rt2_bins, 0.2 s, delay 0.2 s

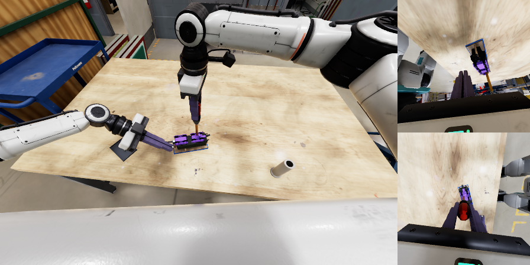R 469 -5 224, 0 -1 -100, -96 26 0, 30. L 393 107 106, -14 -77 -63, 98 -19 2, 2. Base. Head -2 56. Camera 140 -3 584, 56 -2 -83, -4 -100 0

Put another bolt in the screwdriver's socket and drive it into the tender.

0 128 128 127 128 128 128 215 128 128 129 128 128 128 255 128 128 128 128 128
